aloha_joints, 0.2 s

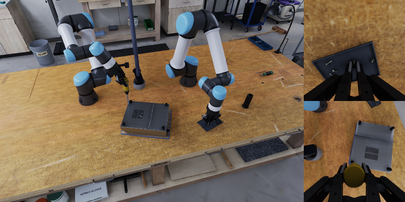R joints 13 -40 135 108 64 -63, 263 -128 265, 10 47 -88, 98 -20 0, 36. L joints -10 16 123 137 90 168, 537 372 29, -5 1 -100, -4 -100 0, 8. Camera 1235 -184 999, -71 17 -69, 25 97 -2
[-0.178, 0.287, 2.149, 2.392, 1.579, 2.924, 0.09, 0.224, -0.696, 2.358, 1.884, 1.118, -1.099, 0.42]

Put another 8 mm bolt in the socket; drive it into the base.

[-0.178, 0.289, 2.149, 2.393, 1.580, 2.924, 0.11, 0.221, -0.696, 2.364, 1.883, 1.116, -1.102, 0.31]
